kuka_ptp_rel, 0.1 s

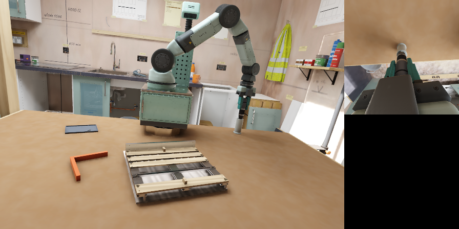R joints -81 44 22 102 -25 38 111, -60 460 923, 1 0 -100, 12 -99 0, 31. Camera 1062 -43 1160, -96 8 -27, 5 99 11

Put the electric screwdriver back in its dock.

PTP_REL {A1 -0.05, A2 0.10, A3 -0.06, A4 0.01, A5 -0.04, A6 -0.12, A7 0.04}
GRIP(0.2)
